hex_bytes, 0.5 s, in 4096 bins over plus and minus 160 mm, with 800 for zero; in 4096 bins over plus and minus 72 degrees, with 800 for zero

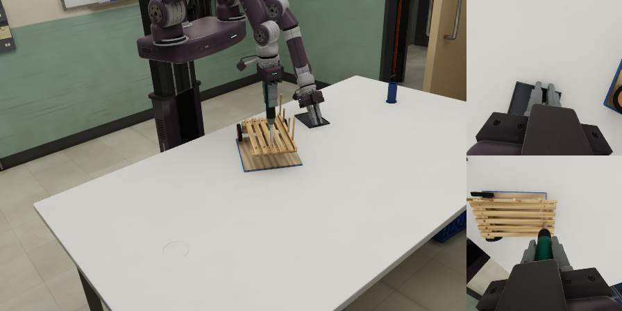R 82 539 1384, 2 100 1, 30 0 -95, 31. L 290 773 1707, 20 87 -46, -92 0 -40, 13. Base. Camera 794, -4 47 88, 100 8 0

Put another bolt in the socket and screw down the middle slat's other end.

7FF7F7833800800800C74800800800800800800DCB800800800
